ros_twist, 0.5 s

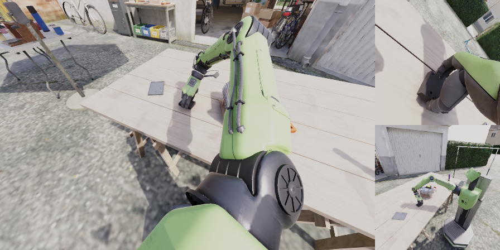R 457 -460 28, 20 6 -98, -20 98 2, 53, tips 15 13 124, 23 80 125, 6 80 125, -10 42 57. Base. Head -48 50. Camera 102 -58 477, 43 -48 -77, -74 -67 0

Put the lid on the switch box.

twist: {linear: {x: -0.001, y: -0.003, z: 0.067}, angular: {x: 0.08, y: 0.03, z: 0.02}}
gripper: {position: 0.038}
thumb: {thumb_x: 0.000, thumb_y: 0.000, thumb_z: 0.000}
index: {index_x: 0.000, index_y: 0.000, index_z: 0.000}
middle: {middle_x: 0.000, middle_y: 0.000, middle_z: 0.000}
ring: {ring_x: 0.000, ring_y: 0.000, ring_z: 0.000}
cmd_vel: {linear: {x: 0.000, y: 0.000}, angular: {z: 0.000}}
head: {pan: 0.00, tilt: 0.00}
